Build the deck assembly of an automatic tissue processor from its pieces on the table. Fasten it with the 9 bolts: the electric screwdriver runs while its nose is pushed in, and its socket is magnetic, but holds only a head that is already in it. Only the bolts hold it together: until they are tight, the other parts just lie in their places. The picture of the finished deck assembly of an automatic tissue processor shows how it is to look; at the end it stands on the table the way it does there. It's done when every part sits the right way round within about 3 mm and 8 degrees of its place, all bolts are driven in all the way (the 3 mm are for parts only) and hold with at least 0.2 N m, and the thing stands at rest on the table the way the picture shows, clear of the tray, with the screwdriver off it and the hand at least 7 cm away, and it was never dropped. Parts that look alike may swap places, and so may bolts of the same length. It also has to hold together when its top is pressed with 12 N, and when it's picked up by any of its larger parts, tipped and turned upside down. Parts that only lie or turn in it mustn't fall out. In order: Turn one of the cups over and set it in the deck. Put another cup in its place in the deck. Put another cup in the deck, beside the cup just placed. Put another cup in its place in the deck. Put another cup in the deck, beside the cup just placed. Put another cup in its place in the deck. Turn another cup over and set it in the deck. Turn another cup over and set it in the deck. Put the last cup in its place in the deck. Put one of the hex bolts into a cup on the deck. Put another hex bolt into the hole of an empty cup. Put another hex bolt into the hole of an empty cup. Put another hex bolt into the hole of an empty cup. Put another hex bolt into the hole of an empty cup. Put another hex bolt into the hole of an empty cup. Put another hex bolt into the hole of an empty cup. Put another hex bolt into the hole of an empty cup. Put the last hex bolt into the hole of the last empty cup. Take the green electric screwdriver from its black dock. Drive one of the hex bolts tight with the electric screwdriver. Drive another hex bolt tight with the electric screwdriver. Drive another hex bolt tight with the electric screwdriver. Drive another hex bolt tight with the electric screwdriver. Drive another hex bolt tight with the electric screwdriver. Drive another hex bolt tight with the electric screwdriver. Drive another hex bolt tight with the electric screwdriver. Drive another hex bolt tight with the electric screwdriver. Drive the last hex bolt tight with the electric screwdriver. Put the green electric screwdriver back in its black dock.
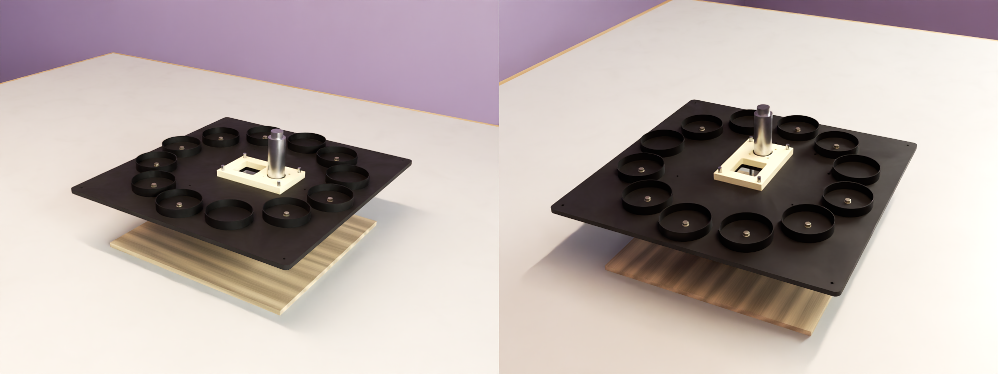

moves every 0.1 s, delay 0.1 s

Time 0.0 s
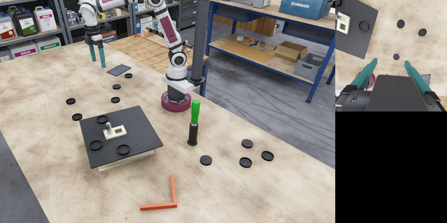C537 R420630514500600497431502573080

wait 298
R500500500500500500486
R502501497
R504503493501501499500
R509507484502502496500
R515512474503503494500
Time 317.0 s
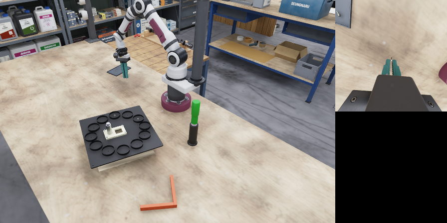C537 R437686579507598483594488469006

R513491448488493500500
R514490448488493500500
R514490449488493500500
R514490450488493500500
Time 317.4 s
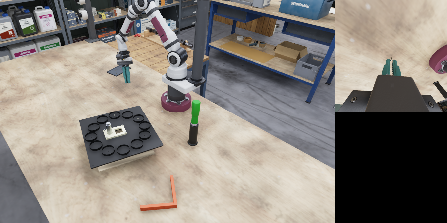C537 R442683559508595470597485479006

R515490450488493501500
R516490449488493501500
R515489448487493500500
R513489448487493500500
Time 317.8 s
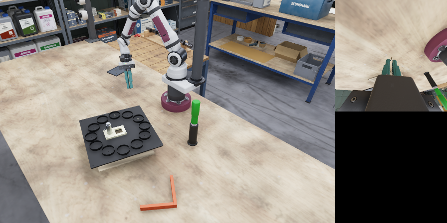C537 R450678535511589456599484494006

R513490448488493501500
R513491449488493501500
R513491449488493500500
R514490450488493500500
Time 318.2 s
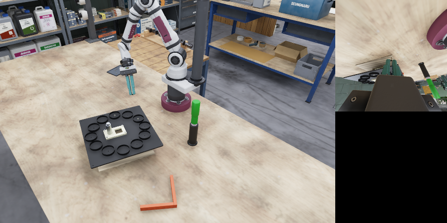C537 R456674513516581443599485507006

R514490450488493501500
R513491450487493501500
R513491449487493501500
R514491449488494501500
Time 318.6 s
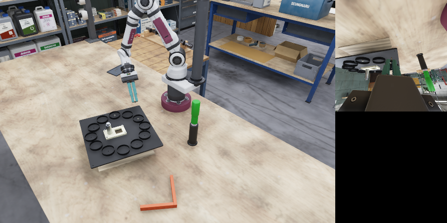C537 R462670491523571434597488520006

R514493449488494501500
R513495449488493500500
R513498448487493500500
R513500449487494501500
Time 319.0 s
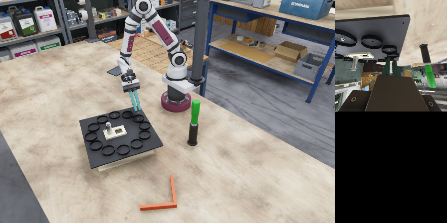C537 R468668469530560426594492532006

R513502450488494501500
R513505454489494501500
R511510464491496501500
R507514475494498500500
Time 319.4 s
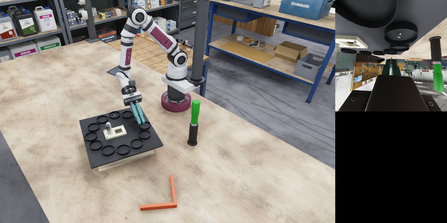C537 R475669447537548421591499542006

R503512487497499500500
R501507496
hold
R500501500
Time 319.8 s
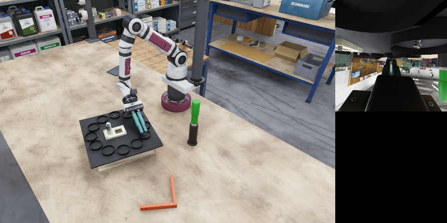C537 R477674441539544419590502544006

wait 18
R500501500
R501502501501500501500
R501502501
R501502500
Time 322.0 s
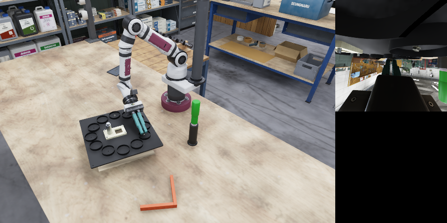C537 R477674441539544419590502544006

R501502500
R500502500
hold
R500501500
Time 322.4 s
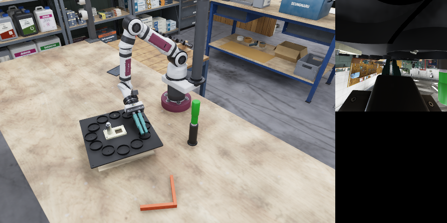C537 R477675441539545419590502544006

hold
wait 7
R500500500501500498500
R500500500502500496500
hold
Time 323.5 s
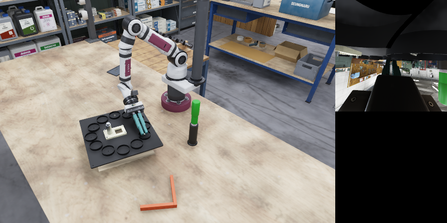C537 R477676441539545420590501544006

hold
hold
R500501500
hold
R500501500
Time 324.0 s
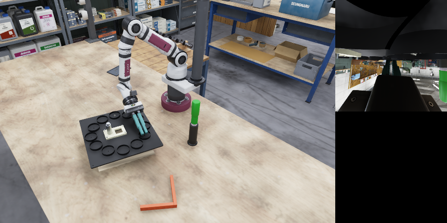C537 R477676441540545420590498544006

R500501500500500501500
R500501500499500503500
R500501500499500503500
R500500500
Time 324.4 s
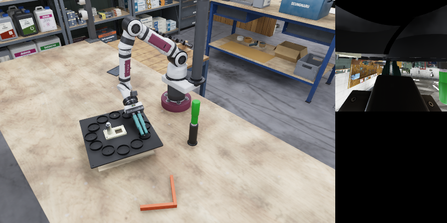C537 R477676441539545420590500544006

R500500500
R500501500
R500502500
R500502500
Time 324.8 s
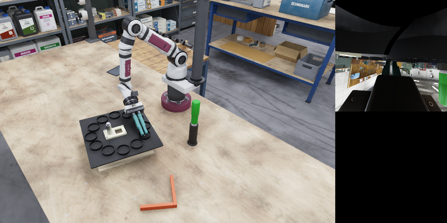C537 R477677441539545420590502544006

hold
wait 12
R500500500500500500514
R500500500500500500506
hold
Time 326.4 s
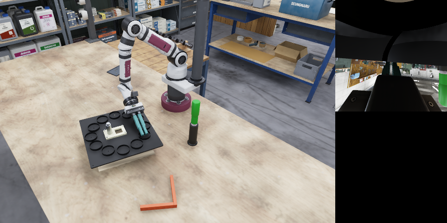C537 R477677441539545420590501544006

hold
R500499500
hold
R500500500
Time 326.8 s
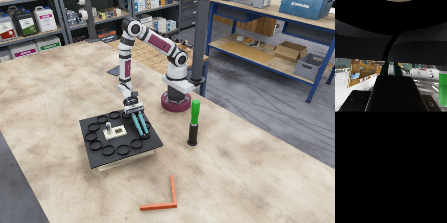C537 R477677441539545420590501544012

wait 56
R500499500
R500498500
R500494501
R499489503501500500508
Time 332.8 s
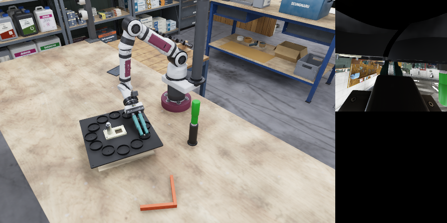C537 R477676441539545420590502544012

R496486513502500501500
R492485525504501502500
R490489537507501502500
R488495545509501502500
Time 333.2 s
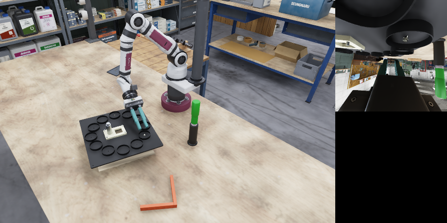C537 R475671447537548421590502543020

R486499549509501503500
R484501550510501503500
R483503550511501503500
R483505551511501503500
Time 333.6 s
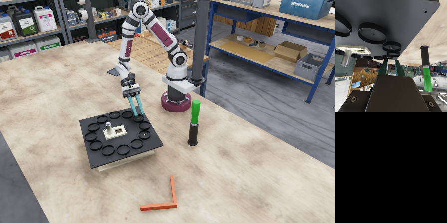C537 R469669467533559427591500541020

R484506551510501503500
R485507552511501503500
R486508553511501503500
R487508552511501503500
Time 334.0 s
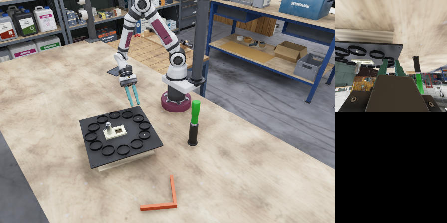C537 R462671490528571435592499539020

R486508552511501504500
R485508552511501504500
R485509552511501503500
R485509551511501503500
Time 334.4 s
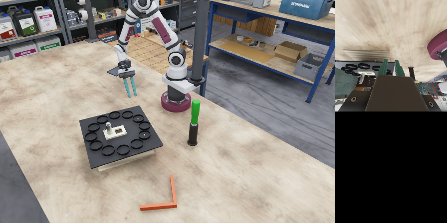C537 R455674512522580445593499536020

R485508551511501503500
R484508551511501503500
R484509551511502503500
R485509551511502503500
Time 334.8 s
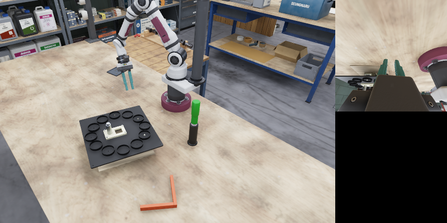C537 R449677534517588456594498534020

R485508551511501503500
R485507551511501504500
R485508551511502504500
R485510552511502503500
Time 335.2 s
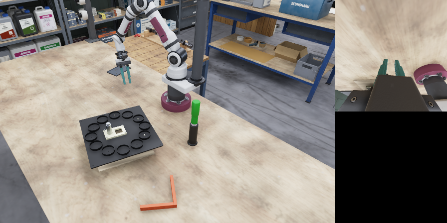C537 R442681556512594469595498531020

R485510553511501503500
R485510554511501504500
R484508553511502504500
R483506552511502504500
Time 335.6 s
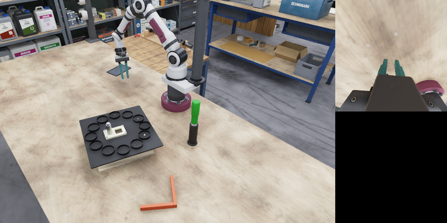C537 R435685578507598482596498528020

R482506553512501504500
R483506553512501503500
R483507553511502503500
R483508553510502504500
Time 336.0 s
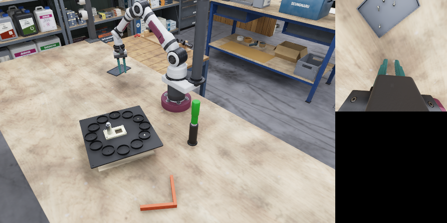C537 R428687601502600497597499525020

R484508553511502504500
R486508552511501504500
R488509544509501504500
R491511533508501503500
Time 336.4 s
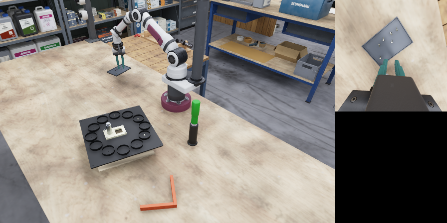C537 R421691623497599511597500523020

R495511520
R498508508503500501500
R499505503
hold
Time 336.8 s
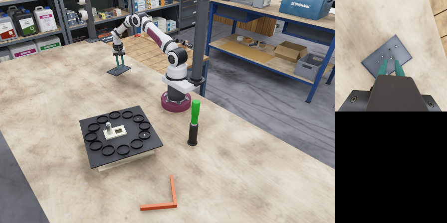C537 R419695632495598517598501522020

hold
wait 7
R500500500500500500494
R500502499500501500500
R500504499
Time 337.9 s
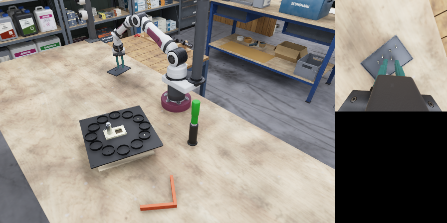C537 R419695633495598518598501522020

R500506499500501500494
R500507500500501500497
R500506500500501500500
R500505500
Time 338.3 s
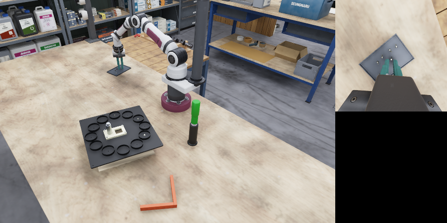C537 R419698632495598518598501520011

R500504500
R500503500
hold
R500501500500500500497
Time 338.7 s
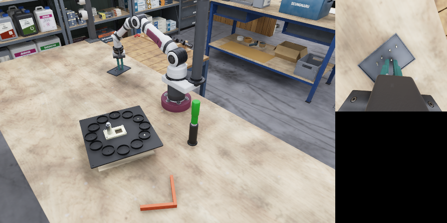C537 R419699632495598518598501520011

hold
R500501500500500500497
hold
hold
R500501500500500500497
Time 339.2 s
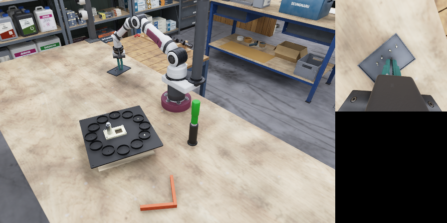C537 R419699632495598518598501520006

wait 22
R500500500
R501498499499500500500
R501494496
R502490491498499499500
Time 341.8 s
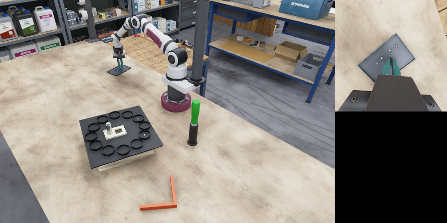C537 R419699632495598518598501520006

R504488479495498498500
R507488467493497496500
R509488457491496495500
R511489451489496494500
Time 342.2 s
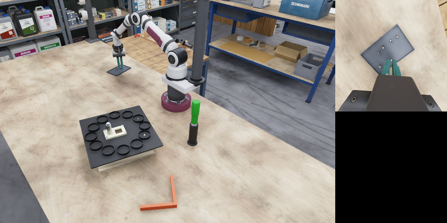C537 R421694624497599512597500522006

R511489449488496494500
R511490449487496494500
R512491449487496494500
R513492449488496494500
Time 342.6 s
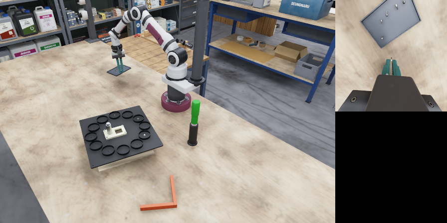C537 R425690605504600499596497528006

R512491448488496494500
R511490448487496494500
R511490447487496494500
R511490448487495494500
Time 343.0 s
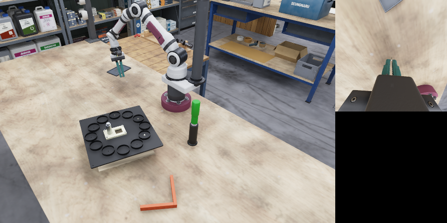C537 R431685580513597481593494535006

R510490448487495494500
R510490448488496494500
R510491449488496494500
R511492450487496494500
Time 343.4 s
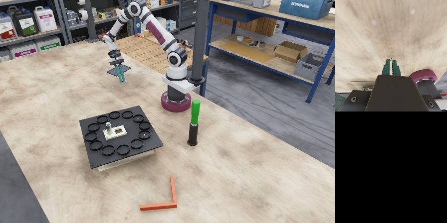C537 R435681558523591466590493543006

R512491450487496494500
R512491449488496494500
R511490449488496494500
R511489449487496494500
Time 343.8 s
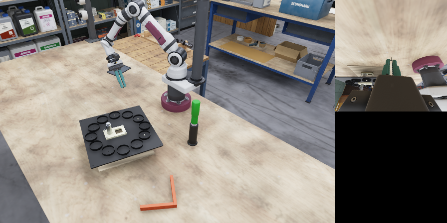C537 R440678536533582454586493550006

R511490448487496494500
R511491448488496495500
R511490448488496495500
R510490448487496494500
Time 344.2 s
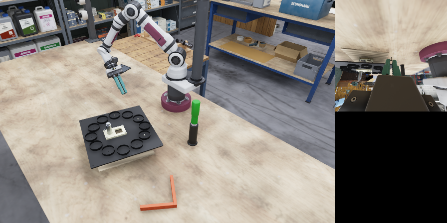C537 R445673514543571444582495556006

R509490449487496494500
R509491450488496495500
R508494451488497495500
R508500455489497495500
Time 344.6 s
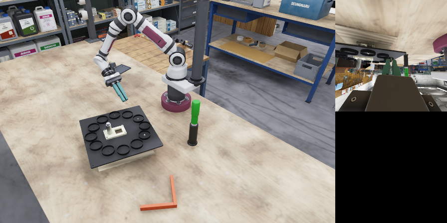C537 R450669492553556436578498563006

R507508466491498496500
R505512478494499497500
R503511489
R501507496
